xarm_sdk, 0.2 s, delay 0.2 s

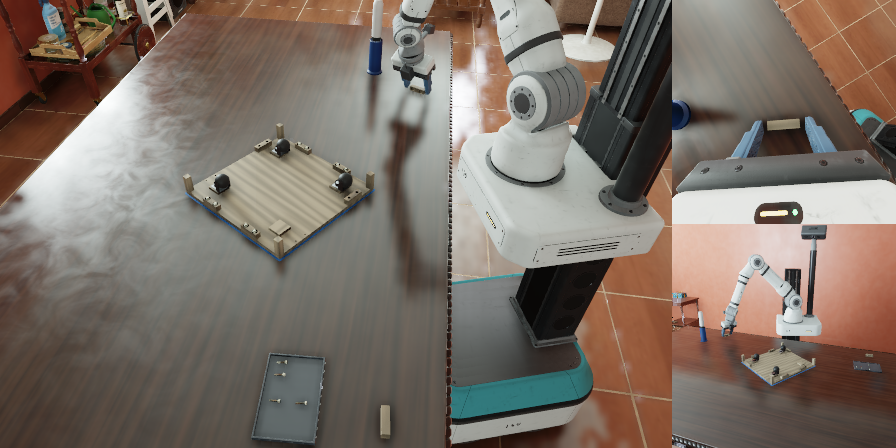R 138 -511 20, -31 -30 -90, -70 72 0, 60. Base. Camera 612 829 776, -13 -72 -68, -99 17 0
arm.set_servo_cartesian([138.3, -510.9, 20.1, 179.8, -25.7, -135.8])
arm.set_gripper_position(462)
base.move(0.0, 0.0, 0.0)

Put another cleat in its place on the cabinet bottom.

arm.set_servo_cartesian([142.0, -508.2, 21.8, 180.1, -39.4, -135.9])
